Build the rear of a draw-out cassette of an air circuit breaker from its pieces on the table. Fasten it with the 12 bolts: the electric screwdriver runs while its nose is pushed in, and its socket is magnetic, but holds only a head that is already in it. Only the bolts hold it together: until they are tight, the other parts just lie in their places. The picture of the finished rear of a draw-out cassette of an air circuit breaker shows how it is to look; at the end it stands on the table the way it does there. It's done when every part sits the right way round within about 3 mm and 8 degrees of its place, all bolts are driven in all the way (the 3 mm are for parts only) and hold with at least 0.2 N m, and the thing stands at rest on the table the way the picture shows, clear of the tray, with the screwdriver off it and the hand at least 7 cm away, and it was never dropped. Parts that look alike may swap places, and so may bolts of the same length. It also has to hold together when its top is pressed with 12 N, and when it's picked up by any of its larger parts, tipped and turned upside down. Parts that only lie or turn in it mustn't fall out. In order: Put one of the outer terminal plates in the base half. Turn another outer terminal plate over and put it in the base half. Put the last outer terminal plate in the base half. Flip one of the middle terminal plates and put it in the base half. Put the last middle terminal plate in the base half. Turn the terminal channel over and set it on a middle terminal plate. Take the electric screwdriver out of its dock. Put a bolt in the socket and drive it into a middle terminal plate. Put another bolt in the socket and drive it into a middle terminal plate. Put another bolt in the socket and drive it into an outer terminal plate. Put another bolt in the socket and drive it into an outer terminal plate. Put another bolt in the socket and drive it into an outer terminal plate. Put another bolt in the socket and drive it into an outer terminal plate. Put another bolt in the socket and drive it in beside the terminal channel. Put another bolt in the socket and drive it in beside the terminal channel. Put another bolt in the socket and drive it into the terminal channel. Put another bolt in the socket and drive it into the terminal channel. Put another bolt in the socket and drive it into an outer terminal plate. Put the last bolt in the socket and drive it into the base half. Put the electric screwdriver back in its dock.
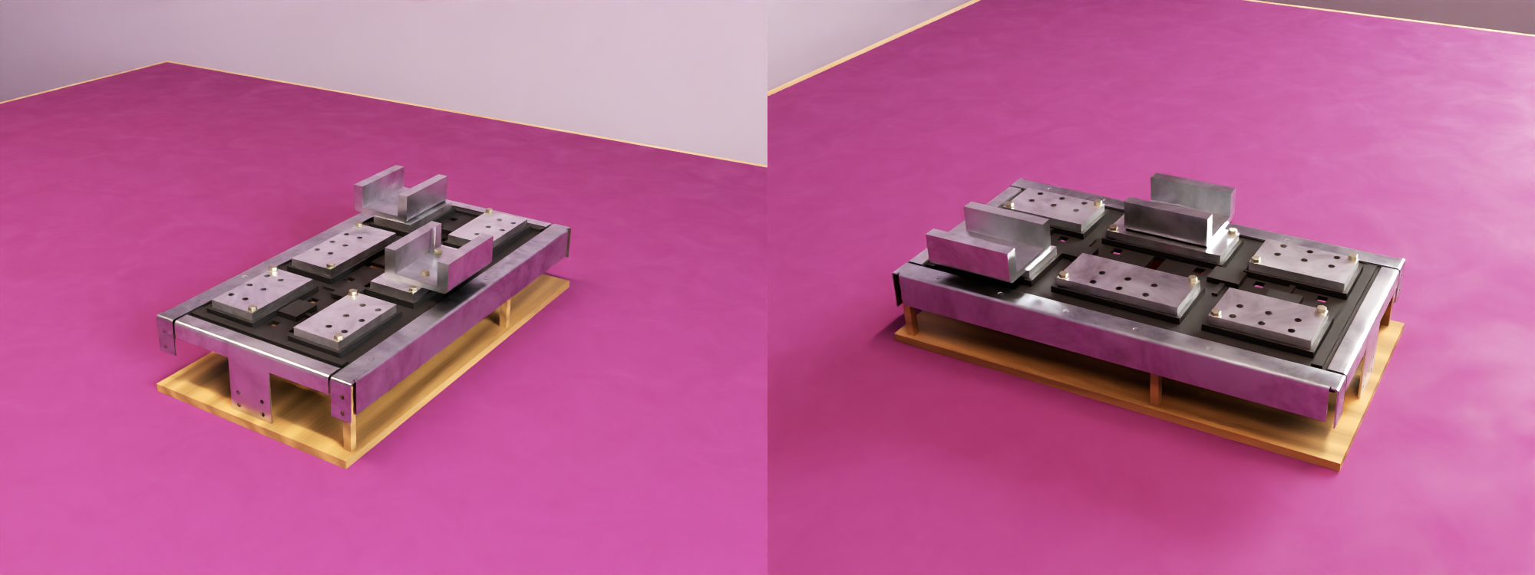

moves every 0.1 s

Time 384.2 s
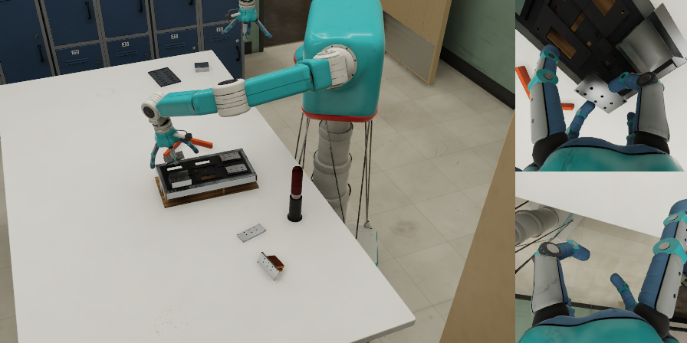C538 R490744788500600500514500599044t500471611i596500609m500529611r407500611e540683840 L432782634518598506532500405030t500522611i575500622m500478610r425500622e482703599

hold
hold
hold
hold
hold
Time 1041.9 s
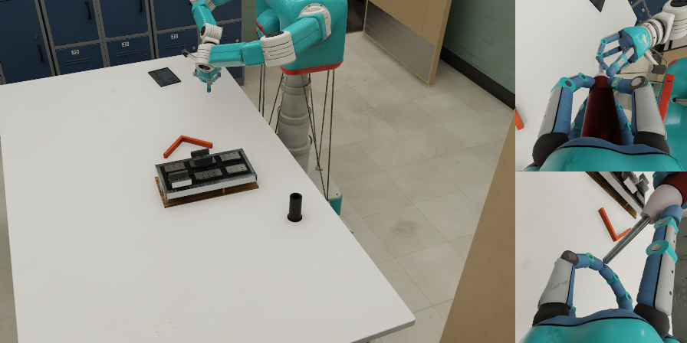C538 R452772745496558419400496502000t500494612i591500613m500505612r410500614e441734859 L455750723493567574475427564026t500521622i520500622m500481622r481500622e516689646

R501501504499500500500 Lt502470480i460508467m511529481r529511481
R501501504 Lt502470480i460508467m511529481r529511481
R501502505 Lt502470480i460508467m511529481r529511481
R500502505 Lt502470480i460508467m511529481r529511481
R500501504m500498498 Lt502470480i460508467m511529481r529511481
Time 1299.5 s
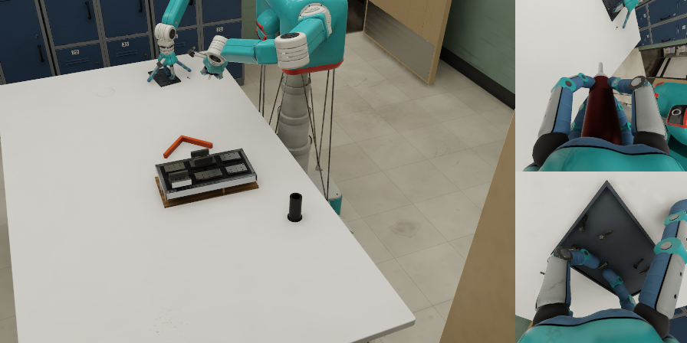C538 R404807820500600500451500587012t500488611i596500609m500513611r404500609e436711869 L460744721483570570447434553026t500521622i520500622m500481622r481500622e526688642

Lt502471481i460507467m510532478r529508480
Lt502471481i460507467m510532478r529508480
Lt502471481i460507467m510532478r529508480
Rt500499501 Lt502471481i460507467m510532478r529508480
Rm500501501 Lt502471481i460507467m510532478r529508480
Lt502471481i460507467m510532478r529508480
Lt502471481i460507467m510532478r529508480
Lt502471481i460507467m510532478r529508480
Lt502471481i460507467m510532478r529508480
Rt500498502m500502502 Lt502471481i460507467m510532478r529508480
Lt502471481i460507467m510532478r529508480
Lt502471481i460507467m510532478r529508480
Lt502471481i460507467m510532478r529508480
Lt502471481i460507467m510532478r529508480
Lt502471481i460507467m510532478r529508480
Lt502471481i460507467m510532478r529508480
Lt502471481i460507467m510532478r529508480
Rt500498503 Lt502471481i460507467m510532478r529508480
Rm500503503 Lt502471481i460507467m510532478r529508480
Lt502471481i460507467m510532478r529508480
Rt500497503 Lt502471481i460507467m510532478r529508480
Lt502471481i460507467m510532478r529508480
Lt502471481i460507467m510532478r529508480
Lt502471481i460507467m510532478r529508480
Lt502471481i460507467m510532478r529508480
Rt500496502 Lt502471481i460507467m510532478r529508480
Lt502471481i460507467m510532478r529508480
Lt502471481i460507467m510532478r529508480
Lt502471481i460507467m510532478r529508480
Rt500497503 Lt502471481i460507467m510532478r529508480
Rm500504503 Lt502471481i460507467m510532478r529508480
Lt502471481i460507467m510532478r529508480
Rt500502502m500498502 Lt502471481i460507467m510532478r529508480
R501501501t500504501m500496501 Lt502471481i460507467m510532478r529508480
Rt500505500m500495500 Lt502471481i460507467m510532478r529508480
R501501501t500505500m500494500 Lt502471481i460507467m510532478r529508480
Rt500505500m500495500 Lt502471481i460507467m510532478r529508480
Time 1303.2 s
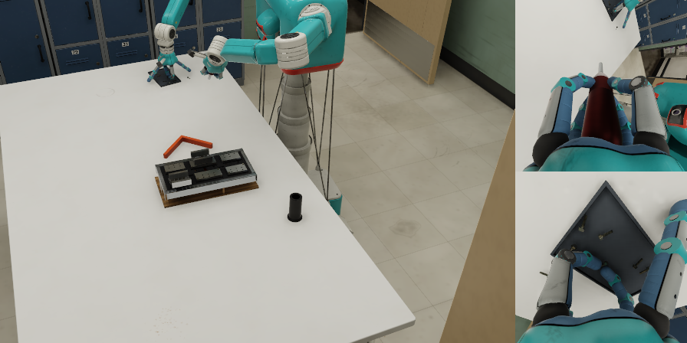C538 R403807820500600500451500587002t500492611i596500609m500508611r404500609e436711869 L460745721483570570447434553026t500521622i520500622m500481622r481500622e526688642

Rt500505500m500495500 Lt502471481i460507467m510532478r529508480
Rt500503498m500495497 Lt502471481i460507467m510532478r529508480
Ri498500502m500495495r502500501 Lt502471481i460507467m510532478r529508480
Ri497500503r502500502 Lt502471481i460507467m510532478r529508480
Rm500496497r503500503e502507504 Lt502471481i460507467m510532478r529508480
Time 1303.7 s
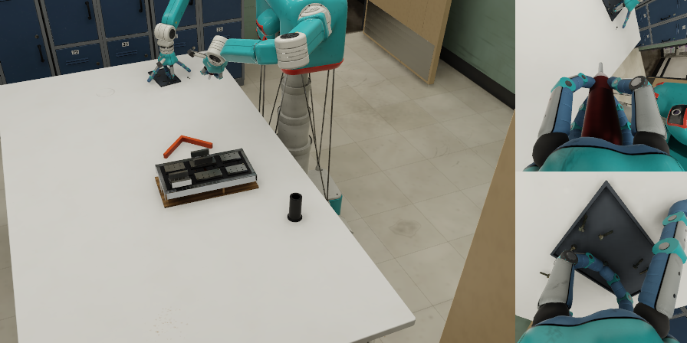C538 R404807820500600500451500587000t500494610i595500610m500506610r405500610e436711869 L460745721483570570447434553026t500521622i520500622m500481622r481500622e526688642

Rm500495497r503500503 Lt502471481i460507467m510532478r529508480
Rt500503498m500494496r502500502 Lt502471481i460507467m510532478r529508480
R501499501 Lt502471481i460507467m510532478r529508480
R501498501t500504497i499500501m500493495 Lt502471481i460507467m510532478r529508480
R501495501m500492495r501500500 Lt502471481i460507467m510532478r529508480
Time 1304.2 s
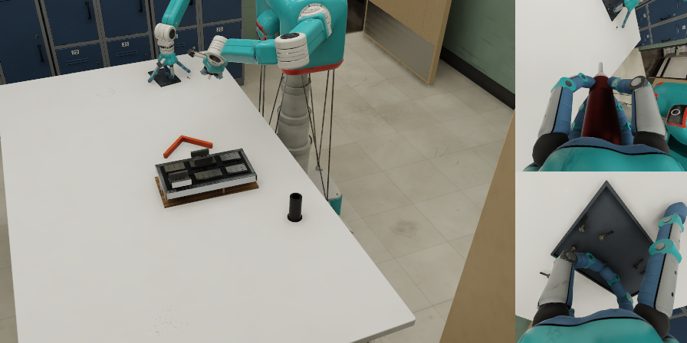C538 R404807820500600500451500587000t500494610i593500612m500506610r407500612e436712870 L460744721483570570447434553026t500521622i520500622m500481622r481500622e526688642

R501492501t500505496m500491494r501500501 Lt502471481i460507467m510532478r529508480
R501491500i499500501m500490493 Lt502471481i460507467m510532478r529508480
R500491500t500506495m500490492r503500502 Lt502471481i460507467m510532478r529508480
R500493501t500507495i499500501m500489491r501500501 Lt502471481i460507467m510532478r529508480
Rt500507494r501500501 Lt502471481i460507467m510532478r529508480
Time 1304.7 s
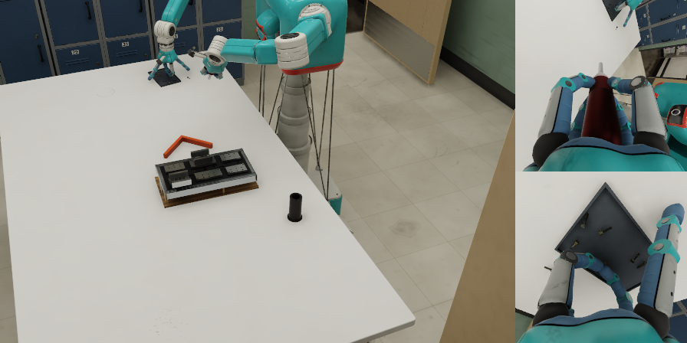C538 R404804820500600500451500587000t500494610i592500613m500505611r410500614e436710871 L460745721483570570447434553026t500521622i520500622m500481622r481500622e526688642

Rt500508494i499500501m500488490r502500501 Lt502471481i460507467m510532478r529508480
Rm500487489r501500500 Lt502471481i460507467m510532478r529508480
Rt500509493i499500501m500486488r501500500 Lt502471481i460507468m510532478r529508481
Ri499500501r503500502 Lt502471481i460507468m510532478r529508481
Rt500507495m500488491r504500503 Lt502471481i460507467m510532478r529508480
Rt500504497m500492494r503500502 Lt502471481i460507467m510532478r529508480
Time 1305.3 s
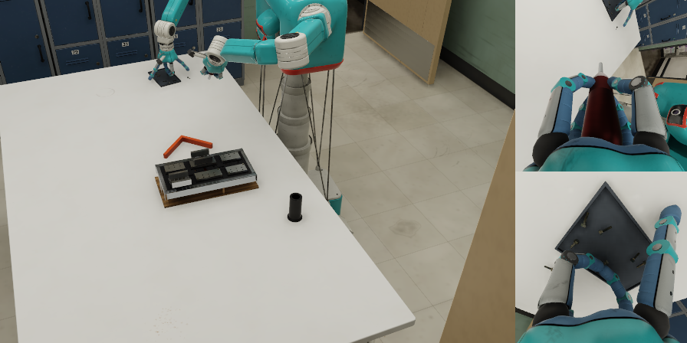C538 R404804820500600500451500587000t500495610i590500614m500505610r413500616e436710871 L460745721483570570447434553026t500521622i520500622m500481622r481500622e526688642

Rt500502499i501500499m500495497r499500500 Lt502471481i460507467m510532478r529508480
Ri502500498r497500498 Lt502471481i460507468m510532478r529508481
Rt500502498r497500498 Lt502471481i460507468m510532478r529508481
Rt500503498i503500497r496500497 Lt502471481i460507467m510532478r529508480
Rr495500496 Lt502471481i460507467m510532478r529508480
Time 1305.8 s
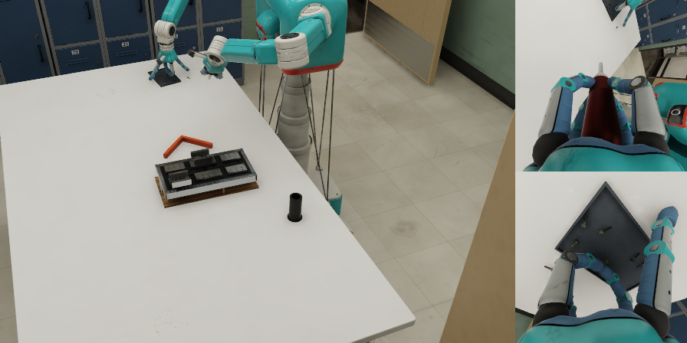C538 R404804820500600500451500587000t500495611i588500615m500505611r413500616e436710871 L460745721483570570447434553026t500521622i520500622m500481622r481500622e526688642

Lt502471481i460507467m510532478r529508480
Lt502471481i460507468m510532478r529508481
Rm500495496 Lt502471481i460507468m510532478r529508481
Ri505500496 Lt502471481i460507467m510532478r529508480
Lt502471481i460507467m510532478r529508480
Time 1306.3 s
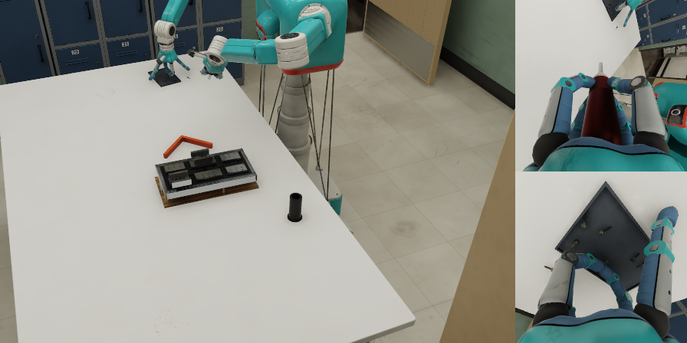C538 R404804820500600500451500587000t500495610i589500615m500504611r410500614e436710871 L460745721483570570447434553026t500521622i520500622m500481622r481500622e526688642

Lt502471481i460507467m510532478r529508480
Lt502471481i460507468m510532478r529508481
Lt502471481i460507468m510532478r529508481
Lt502471481i460507468m510532478r529508481
Lt502471481i460507467m510532478r529508480
Lt502471481i460507467m510532478r529508480
Lt502471481i460507468m510532478r529508481
Lt502471481i460507468m510532478r529508481
Lt502471481i460507468m510532478r529508481
Lt502471481i460507467m510532478r529508480
Lt502471481i460507467m510532478r529508480
Lt502471481i460507468m510532478r529508481
Lt502471481i460507468m510532478r529508481
Lt502471481i460507468m510532478r529508481
Rm500495497 Lt502471481i460507467m510532478r529508480
Lt502471481i460507467m510532478r529508480
Lt502471481i460507468m510532478r529508481
Rt500503498 Lt502471481i460507468m510532478r529508481
Lt502471481i460507468m510532478r529508481
Lt502471481i460507467m510532478r529508480
Lt502471481i460507467m510532478r529508480
Rr498500498 Lt502471481i460507468m510532478r529508481
Lt502471481i460507468m510532478r529508481
Lt502471481i460507468m510532478r529508481
Lt502471481i460507467m510532478r529508480
Lt502471481i460507467m510532478r529508480
Lt502471481i460507468m510532478r529508481
Lt502471481i460507468m510532478r529508481
Lt502471481i460507468m510532478r529508481
Lt502471481i460507468m510532478r529508481
Lt502471481i460507468m510532478r529508481
Rm500495496 Lt502471481i460507468m510532478r529508481
Rt500504497i501500499m500494495 Lt502471481i460507468m510532478r529508481
Rm500493495 Lt502471481i460507468m510532478r529508481
Rt500505496m500492494r497500498 Lt502471481i460507468m510532478r529508481
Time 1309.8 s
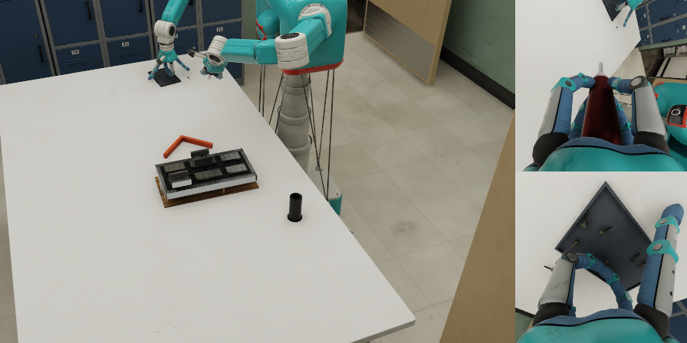C538 R404804820500600500451500587000t500495611i591500613m500504611r411500614e436710871 L460745721483570570447434553026t500521622i520500622m500481622r481500622e526688642

Ri501500499m500491493 Lt502471481i460507468m510532478r529508481
Rt500506496i501500499r498500498 Lt502471481i460507468m510532478r529508481
Rt500506495m500490492 Lt502471481i460507468m510532478r529508481
Rt500504498m500494496 Lt502471481i460507468m510532478r529508481
Rt500503498m500495496r502500501 Lt502471481i460507468m510532478r529508481
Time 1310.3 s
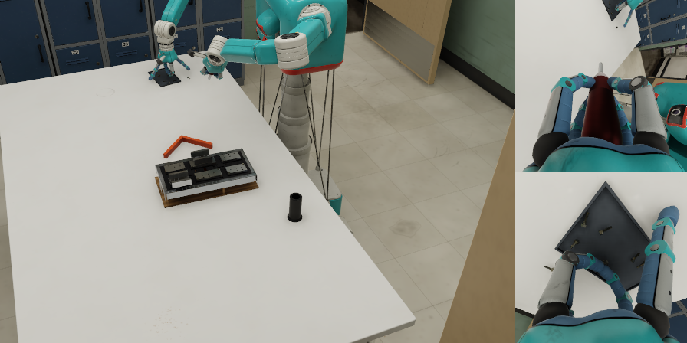C538 R404804820500600500451500587000t500496611i589500615m500504611r409500613e436710871 L460745721483570570447434553026t500521622i520500622m500481622r481500622e526688642

Ri504500497r501500501 Lt502471481i460507468m510532478r529508481
Rm500494496 Lt502471481i460507468m510532478r529508481
Lt502471481i460507468m510532478r529508481
Lt502471481i460507468m510532478r529508481
Rt500504497m500493495 Lt502471481i460507468m510532478r529508481
Lt502471481i460507468m510532478r529508481
Rm500494496 Lt502471481i460507468m510532478r529508481
Lt502471481i460507467m510532478r529508481
Lt502471481i460507467m510532478r529508481
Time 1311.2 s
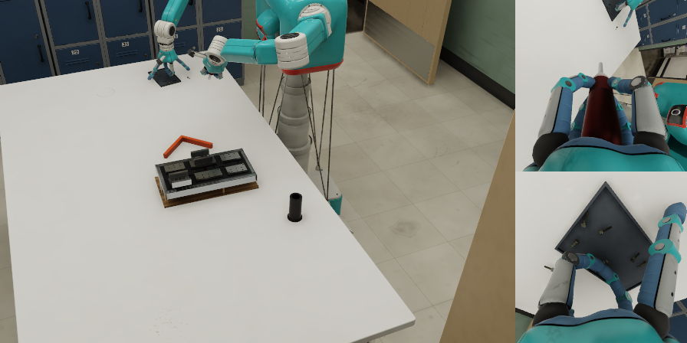C538 R404804820500600500451500587000t500496611i593500612m500504611r410500613e436710871 L460745721483570570447434553026t500521622i520500622m500481622r481500622e526688642

Rr499500499 Lt502471481i460507468m510532478r529508481
Lt502471481i460507468m510532478r529508481
Lt502471481i460507468m510532478r529508481
Lt502471481i460507467m510532478r529508481
Lt502471481i460507467m510532478r529508481
Lt502471481i460507468m510532478r529508481
Lt502471481i460507468m510532478r529508481
Lt502471481i460507468m510532478r529508481
R501495500r501500500 Lt502471481i460507467m510532478r529508481
R501491500r501500501 Lt502471481i460507467m510532478r529508481
R501489501i499500500r502500501 Lt502471481i460507468m510532478r529508481
R501490501i499500501r502500502 Lt502471481i460507468m510532478r529508481
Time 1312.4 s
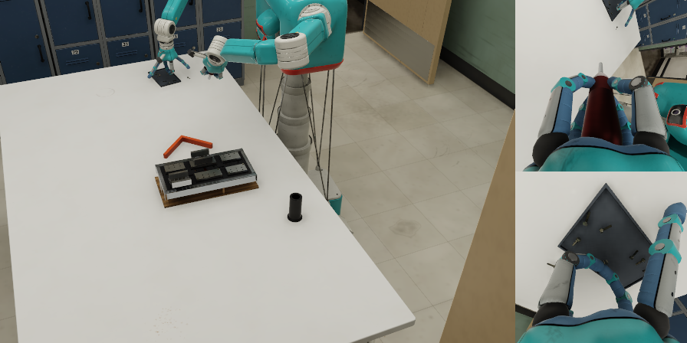C538 R404801820500600500451500587000t500496611i592500612m500504611r410500613e436709872 L460745721483570570447434553026t500521622i520500622m500481622r481500622e526688642

Ri498500501r503500502 Lt502471481i460507468m510532478r529508481
Ri495500503r504500503 Lt502471481i460507467m510532478r529508481
Ri496500503r504500503 Lt502471481i460507467m510532478r529508481
Ri494500504r505500503 Lt502471481i460507468m510532478r529508481
R501497500i494500504 Lt502471481i460507468m510532478r529508481
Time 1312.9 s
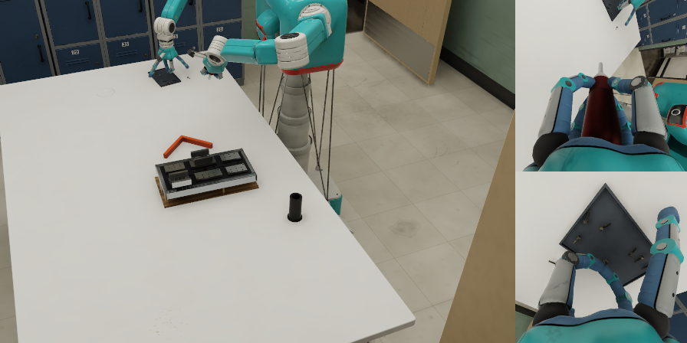C538 R404800820500600500451500587000t500496611i588500615m500504611r415500617e436708872 L460745721483570570447434553026t500521622i520500622m500481622r481500622e526688642

Rm500495496 Lt502471481i460507468m510532478r529508481
Rt500503498i496500502r502500501 Lt502471481i460507467m510532478r529508481
Ri498500501 Lt502471481i460507467m510532478r529508481
Lt502471481i460507468m510532478r529508481
Ri501500500m500495497r499500500 Lt502471481i460507468m510532478r529508481
Lt502471481i460507468m510532478r529508481
R502497499499500500500i501500499 L500499500501501500500t502471481i460507467m510532478r529508481
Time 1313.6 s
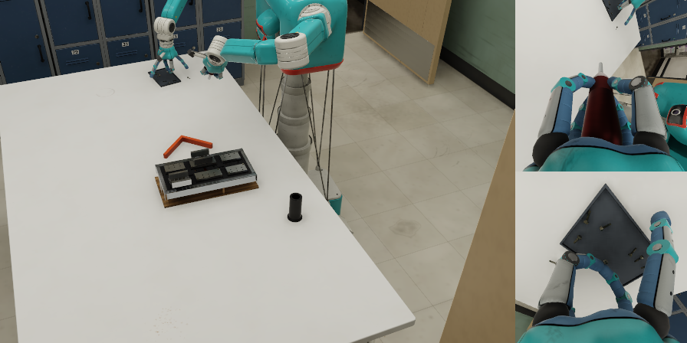C538 R404800820500600500451500587000t500496611i583500619m500504612r417500618e436708872 L460745721483570570447434553026t500521622i520500622m500481622r481500622e526688642

R504494496498499501500r499500499 L498501499503502501500t502471481i460507467m510532478r529508481
R506490492496496501500 L495504497506504501500t502471481i460507468m510532478r529508481
R509486488494494500500i501500499 L492508495509506500500t502471481i460507468m510532478r529508481
R512483484492493500500 L490512494511508500500t502471481i460507468m510532478r529508481
R514481482491492501500i501500500 L488514493513509500500t502471481i460507467m510532478r529508481e487530504
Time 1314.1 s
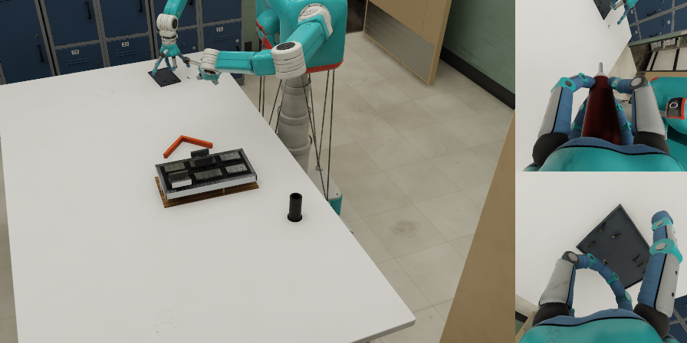C538 R407795814500600491444507583000t500495611i583500618m500504612r416500618e437705875 L456749719489560579452427549026t500521622i520500622m500481622r481500622e523697642

R516480480491491501500i501500500 L489514493514509501500t502471481i460507467m510532478r529508481
R515481479490491502500 L491512494512508501500t502471481i460507468m510532478r529508481
R515483479490491502500 L494509496509506501500t502471481i460507468m510532478r529508481
R515482479490491502500 L495504498506503501500t502471481i460507468m510532478r529508481
R516483480490491502500 L498501499503502500500t502471481i460507467m510532478r529508481
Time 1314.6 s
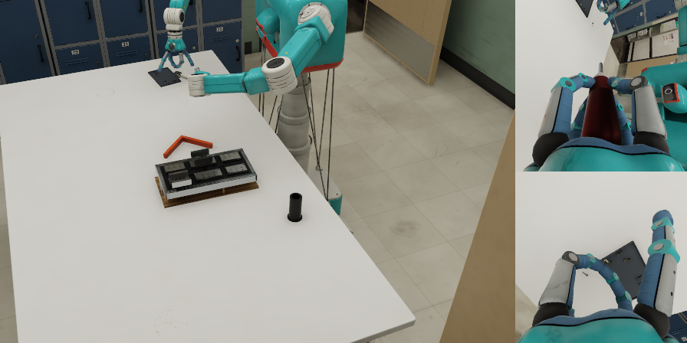C538 R415786802499596473430519569000t500495611i584500618m500504612r416500617e438702878 L451755716500543590458418539026t500521622i520500622m500481622r481500622e517711646

R517485480490492503500 Lt502471481i460507467m510532478r529508481
R516488480490492503500 Lt502471481i460507468m510532478r529508481
R515489480490491503500 Lt502471481i460507468m510532478r529508481
R515489479490491504500 Lt502471481i460507468m510532478r529508481
R515490480490492504500 Lt502471481i460507467m510532478r529508481
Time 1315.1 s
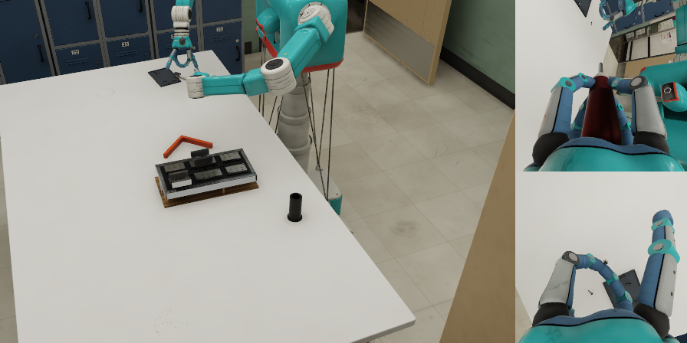C538 R423779790499590456419525553000t500495611i584500618m500504612r416500617e439703879 L451756716501542591458418539026t500521622i520500622m500481622r481500622e517711646

R516491481490492504500 Lt502471481i460507467m510532478r529508481
R516492481490492505500e499503498 Lt502471481i460507468m510532478r529508481
R516493479490493505500 Lt502471481i460507468m510532478r529508481
R516493478490493505500 Lt502471481i460507468m510532478r529508481
R515494479490493506500 Lt502471481i460507467m510532478r529508481
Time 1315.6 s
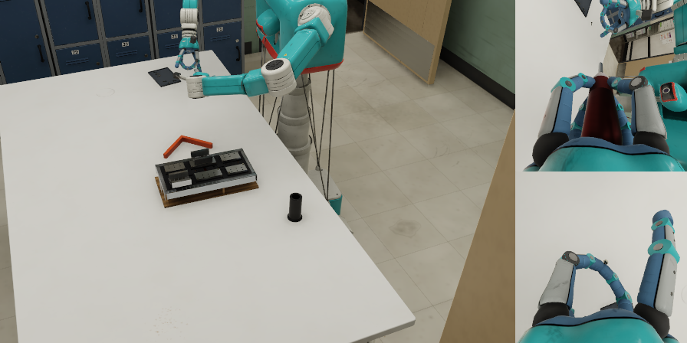C538 R431776778499580440410526536000t500495611i584500618m500504612r416500617e438706878 L451756716501542591458418539026t500521622i520500622m500481622r481500622e517712646

R514495480490493506500 Lt502471481i460507467m510532478r529508481
R515496480490493506500 Lt502471481i460507468m510532478r529508481
R516496481490493507500 Lt502471481i460507468m510532478r529508481
R516497481490494507500 Lt502471481i460507468m510532478r529508481
R515497480490494507500 Lt502471481i460507467m510532478r529508481
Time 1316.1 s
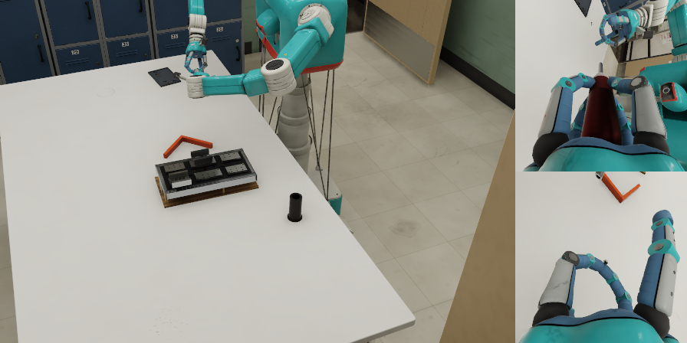C538 R439774767498567426404519519000t500495611i584500618m500504612r416500617e439716876 L451756716501542591458418539026t500521622i520500622m500481622r481500622e517712646

R516498480490494507500 Lt502471481i460507467m510532478r529508481
R516498480490495507500 Lt502471481i460507468m510532478r529508481
R516498480490495508500 Lt502471481i460507468m510532478r529508481
R516498479490495508500 Lt502471481i460507468m510532478r529508481
R515498481491496507500 Lt502471481i460507467m510532478r529508481
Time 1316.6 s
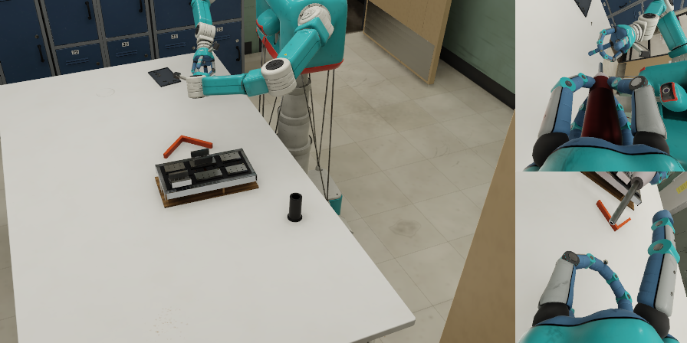C538 R447774755498552415400508506000t500495611i584500618m500504612r416500617e442731871 L451756716501542591458418539026t500521622i520500622m500481622r481500622e517712646

R513499484492496506500 Lt502471481i460507467m510532478r529508481
R509499488494497505500 Lt502471481i460507467m510532478r529508481
R506499492496499503500e507516496 Lt502471481i460507468m510532478r529508481
R504499496498499502500 Lt502471481i460507468m510532478r529508481e499496500
Lt502471481i460507468m510532478r529508481
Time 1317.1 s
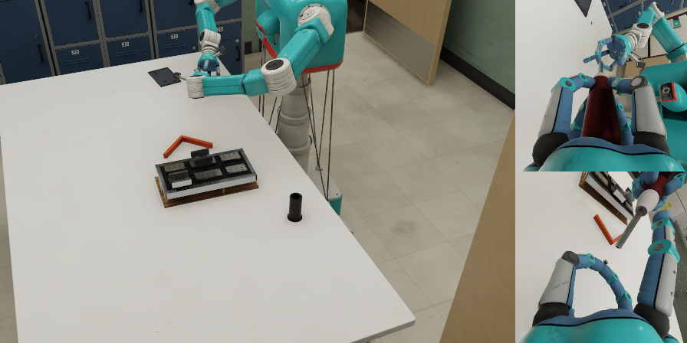C538 R452774749499544410400500501000t500495611i584500618m500504612r416500617e446740869 L451756716501542591458418539026t500521622i520500622m500481622r481500622e517711646

L501497500t502471481i460507467m510532478r529508481
Lt502471481i460507467m510532478r529508481
Lt502471481i460507467m510532478r529508481
Lt502471481i460507468m510532478r529508481
Lt502471481i460507468m510532478r529508481
Lt502471481i460507467m510532478r529508481
Lt502471481i460507467m510532478r529508481
Lt502471481i460507468m510532478r529508481
Lt502471481i460507468m510532478r529508481
Lt502471481i460507467m510532478r529508481
Lt502471481i460507467m510532478r529508481
Lt502471481i460507467m510532478r529508481
Lt502471481i460507468m510532478r529508481
Lt502471481i460507468m510532478r529508481
Lt502471481i460507468m510532478r529508481
Lt502471481i460507467m510532478r529508481
Lt502471481i460507467m510532478r529508481
Lt502471481i460507467m510532478r529508481
Lt502471481i460507468m510532478r529508481
Lt502471481i460507468m510532478r529508481
Lt502471481i460507468m510532478r529508481
Lt502471481i460507467m510532478r529508481
Lt502471481i460507467m510532478r529508481
Lt502471481i460507467m510532478r529508481
Lt502471481i460507468m510532478r529508481
Lt502471481i460507468m510532478r529508481
Lt502471481i460507468m510532478r529508481
Lt502471481i460507467m510532478r529508481
Lt502471481i460507467m510532478r529508481
Lt502471481i460507467m510532478r529508481
Lt502471481i460507468m510532478r529508481
Lt502471481i460507468m510532478r529508481
Lt502471481i460507468m510532478r529508481
Lt502471481i460507467m510532478r529508481
Lt502471481i460507467m510532478r529508481
Lt502471481i460507467m510532478r529508481
Lt502471481i460507468m510532478r529508481
Lt502471481i460507468m510532478r529508481
Lt502471481i460507467m510532478r529508481
Lt502471481i460507467m510532478r529508481
Lt502471481i460507467m510532478r529508481
Lt502471481i460507468m510532478r529508481
Lt502471481i460507468m510532478r529508481
Lt502471481i460507468m510532478r529508481
Lt502471481i460507467m510532478r529508481
Lt502471481i460507467m510532478r529508481
Lt502471481i460507467m510532478r529508481
Lt502471481i460507468m510532478r529508481
Lt502471481i460507468m510532478r529508481
Lt502471481i460507468m510532478r529508481
Lt502471481i460507467m510532478r529508481
Lt502471481i460507467m510532478r529508481
Lt502471481i460507468m510532478r529508481
Lt502471481i460507468m510532478r529508481
Lt502471481i460507468m510532478r529508481
Lt502471481i460507467m510532478r529508481
L501497501499500499500t502471481i460507467m510532478r529508481
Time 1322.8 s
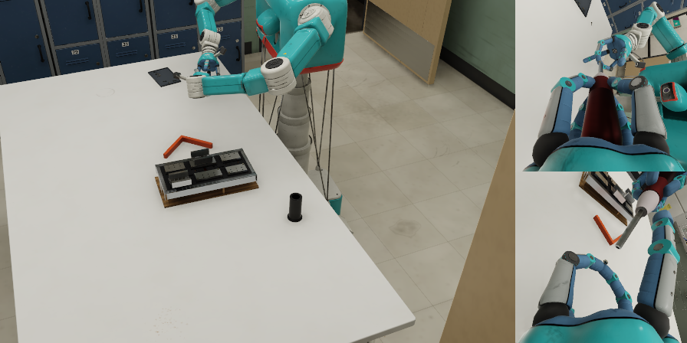C538 R452774749499544410400500501000t500495611i584500618m500504612r416500617e446740869 L451756716501542591458418539026t500521622i520500622m500481622r481500622e517711646

L500496502498499498500t502471481i460507468m510532478r529508481
L499494504496499496500t502471481i460507468m510532478r529508481
L498492506493499494500t502471481i460507468m510532478r529508481
L497490509490499491500t502471481i460507468m510532478r529508481
L496488511489498489500t502471481i460507468m510532478r529508481
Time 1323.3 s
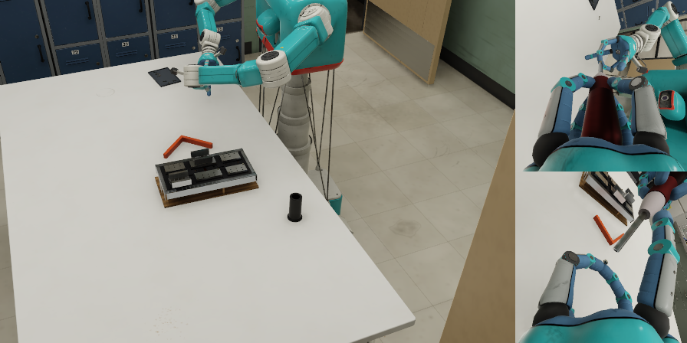C538 R452774749499544410400500501000t500495611i584500618m500504612r416500617e446740869 L450753719505553585448429548026t500521622i520500622m500481622r481500622e513705647

L496488511488498488500t502471481i460507468m510532478r529508481
L496488511488498488500t502471481i460507468m510532478r529508481
L496488511488499489500t502471481i460507468m510532478r529508481
L497489509490499490500t502471481i460507467m510532478r529508481
L498491507492499492500t502471481i460507467m510532478r529508481
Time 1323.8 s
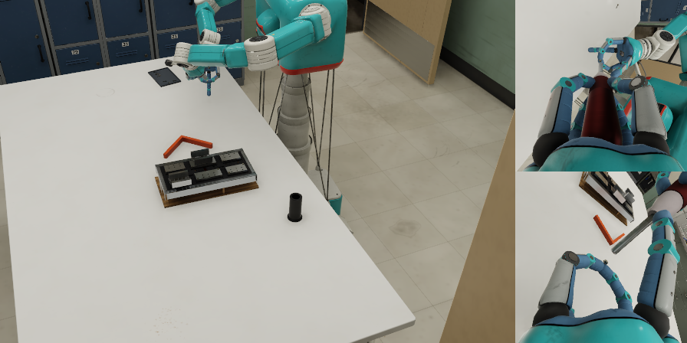C538 R452774749499544410400500501000t500495611i584500618m500504612r416500617e446740869 L448749725515567572434453558026t500521622i520500622m500481622r481500622e503695653

L498493504495499495500t502471481i460507467m510532478r529508481
L499495503t502471481i460507467m510532478r529508481
L500497501499500499500t502471481i460507467m510532478r529508481
L501497500t502471481i460507467m510532478r529508481
Lt502471481i460507467m510532478r529508481
Lt502471481i460507467m510532478r529508481
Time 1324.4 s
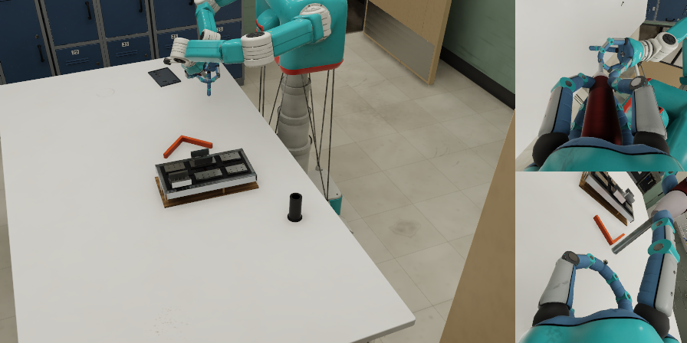C538 R452774749499544410400500501000t500495611i584500618m500504612r416500617e446740869 L447748726517569570432457560026t500521622i520500622m500481622r481500622e500693655

Lt502471481i460507467m510532478r529508481
Lt502471481i460507467m510532478r529508481
Lt502471481i460507467m510532478r529508481
Lt502471481i460507467m510532478r529508481
Lt502471481i460507467m510532478r529508481
Lt502471481i460507467m510532478r529508481
Lt502471481i460507467m510532478r529508481
Lt502471481i460507467m510532478r529508481
Lt502471481i460507467m510532478r529508481
Lt502471481i460507467m510532478r529508481
Lt502471481i460507467m510532478r529508481
Lt502471481i460507467m510532478r529508481
Lt502471481i460507467m510532478r529508481
Lt502471481i460507467m510532478r529508481
Lt502471481i460507467m510532478r529508481
Lt502471481i460507467m510532478r529508481
Lt502471481i460507467m510532478r529508481
Lt502471481i460507467m510532478r529508481
Lt502471481i460507467m510532478r529508481
Lt502471481i460507467m510532478r529508481
Lt502471481i460507467m510532478r529508481
Lt502471481i460507467m510532478r529508481
Lt502471481i460507467m510532478r529508481
Lt502471481i460507467m510532478r529508481
Lt502471481i460507467m510532478r529508481
Lt502471481i460507467m510532478r529508481
Lt502471481i460507467m510532478r529508481
Lt502471481i460507467m510532478r529508481
Lt502471481i460507467m510532478r529508481
Lt502471481i460507467m510532478r529508481
Lt502471481i460507467m510532478r529508481
Lt502471481i460507467m510532478r529508481
Lt502471481i460507467m510532478r529508481
Lt502471481i460507467m510532478r529508481
Lt502471481i460507467m510532478r529508481
Lt502471481i460507467m510532478r529508481
Lt502471481i460507467m510532478r529508481
Lt502471481i460507467m510532478r529508481
Lt502471481i460507467m510532478r529508481
Lt502471481i460507467m510532478r529508481
Lt502471481i460507467m510532478r529508481
Lt502471481i460507468m510532478r529508481
Lt502471481i460507468m510532478r529508481
Lt502471481i460507467m510532478r529508481
Lt502471481i460507467m510532478r529508481
Lt502471481i460507467m510532478r529508481
Lt502471481i460507467m510532478r529508481
Lt502471481i460507467m510532478r529508481
Lt502471481i460507467m510532478r529508481
Lt502471481i460507467m510532478r529508481
Lt502471481i460507468m510532478r529508481
Lt502471481i460507468m510532478r529508481
Lt502471481i460507467m510532478r529508481
Lt502471481i460507467m510532478r529508481
Lt502471481i460507467m510532478r529508481
Lt502471481i460507467m510532478r529508481
Lt502471481i460507467m510532478r529508481
Lt502471481i460507467m510532478r529508481
Lt502471481i460507467m510532478r529508481
Lt502471481i460507467m510532478r529508481
Lt502471481i460507468m510532478r529508481
Lt502471481i460507468m510532478r529508481
Lt502471481i460507467m510532478r529508481
Lt502471481i460507467m510532478r529508481
Lt502471481i460507467m510532478r529508481
Lt502471481i460507467m510532478r529508481
Lt502471481i460507467m510532478r529508481
Lt502471481i460507467m510532478r529508481
Lt502471481i460507467m510532478r529508481
Lt502471481i460507468m510532478r529508481
Lt502471481i460507468m510532478r529508481
Lt502471481i460507467m510532478r529508481
Lt502471481i460507467m510532478r529508481
Lt502471481i460507467m510532478r529508481
Lt502471481i460507467m510532478r529508481
Lt502471481i460507467m510532478r529508481
Lt502471481i460507467m510532478r529508481
Lt502471481i460507467m510532478r529508481
R501497500i501500499m500496497r499500499 Lt502471481i460507467m510532478r529508481
R502496499500500499500t500502498i502500498m500497497r498500499 Lt502471481i460507468m510532478r529508481
R502495498500499499500i504500498m500497498r496500498 Lt502471481i460507468m510532478r529508481
R502494498500499499500t500502499i504500497r496500498 Lt502471481i460507467m510532478r529508481
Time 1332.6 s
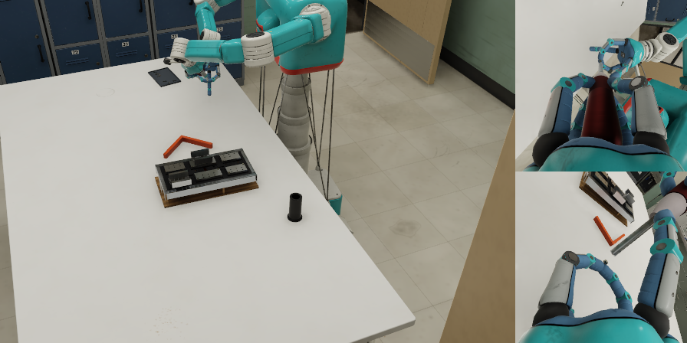C538 R452773748500544410400501501000t500495611i586500616m500504611r414500616e445739868 L447748726517569570432457560026t500521622i520500622m500481622r481500622e500693655

R502494498500499499500i503500498m500498498r497500498 Lt502471481i460507467m510532478r529508481
R502494498500499499500i504500497r497500498 Lt502471481i460507467m510532478r529508481
R502495498r497500497 Lt502471481i460507467m510532478r529508481
R501496498i506500495 Lt502471481i460507467m510532478r529508481
R501496498t500501499r497500498 Lt502471481i460507467m510532478r529508481
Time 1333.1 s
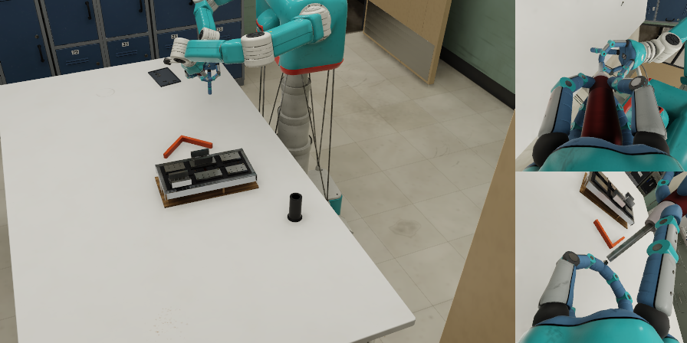C538 R452771747501544410400502499000t500496611i591500613m500504611r410500614e444737867 L447748726517569570432457560026t500521622i520500622m500481622r481500622e500693655

R500497499m500498499 Lt502471481i460507467m510532478r529508481
R500498499 Lt502471481i460507467m510532478r529508481
R500498499i504500497 Lt502471481i460507467m510532478r529508481
Lt502471481i460507467m510532478r529508481
Lt502471481i460507467m510532478r529508481
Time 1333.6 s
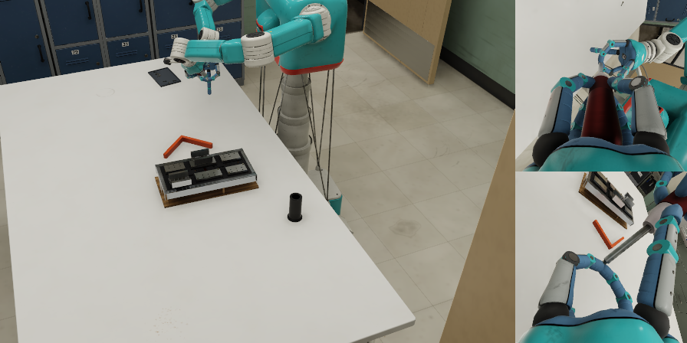C538 R452771746501544410400502499000t500496611i592500612m500504612r408500612e444737866 L447748726517569570432457559026t500521622i520500622m500481622r481500622e500693655

R501498500501500499500 Lt502471481i460507467m510532478r529508481
R501498500502500498500 Lt502471481i460507467m510532478r529508481
R500498500503501498500 Lt502471481i460507467m510532478r529508481
R500498500504501499500 Lt502471481i460507467m510532478r529508481
R501497500504501499500 Lt502471481i460507467m510532478r529508481
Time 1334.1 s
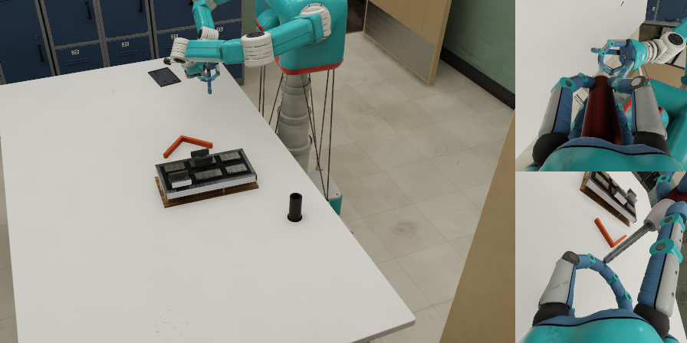C538 R452771746502547412400505501000t500496611i594500611m500504612r408500612e442734865 L447748726517569570432457560026t500521622i520500622m500481622r481500622e500693655

R502497500504501498500 Lt502471481i460507467m510532478r529508481
R501497500504501498500 Lt502471481i460507467m510532478r529508481
R501498500505501498500 Lt502471481i460507467m510532478r529508481
R501498500505501498500 Lt502471481i460507467m510532478r529508481
Lt502471481i460507468m510532478r529508481
